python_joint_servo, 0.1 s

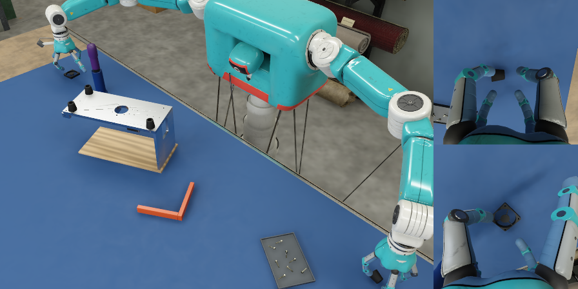R joints 59 83 -68 55 -78 78 -25, 455 -664 44, 0 0 -100, -99 -17 0, 55, tips 0 -34 115, 96 0 108, 0 34 115, -96 0 109. L joints 50 86 -60 50 -77 79 95, 407 720 44, 0 0 -100, -51 86 0, 51, tips 0 32 123, 32 0 123, 0 -33 123, -32 0 123. Torso joints 344. Base. Camera 1054 800 910, -53 -53 -66, -71 70 1
right.servo_j([1.026, 1.448, -1.186, 0.965, -1.367, 1.356, -0.441])
right.gripper.move(0.055)
right.move_thumb(0.000, -0.034, 0.115)
right.move_index(0.096, 0.000, 0.108)
right.move_middle(0.000, 0.034, 0.115)
right.move_ring(-0.096, 0.000, 0.109)
left.servo_j([0.870, 1.506, -1.051, 0.877, -1.350, 1.370, 1.661])
left.gripper.move(0.051)
left.move_thumb(0.000, 0.032, 0.123)
left.move_index(0.032, 0.000, 0.123)
left.move_middle(0.000, -0.033, 0.123)
left.move_ring(-0.032, 0.000, 0.123)
torso.move(0.344)
base.move(0.000, 0.000, 0.000)

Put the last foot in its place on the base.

right.gripper.move(0.056)
right.move_index(0.097, 0.000, 0.108)
right.move_middle(0.000, 0.035, 0.116)
right.move_ring(-0.097, 0.000, 0.108)
left.servo_j([0.854, 1.484, -1.054, 0.851, -1.349, 1.348, 1.644])
left.gripper.move(0.052)
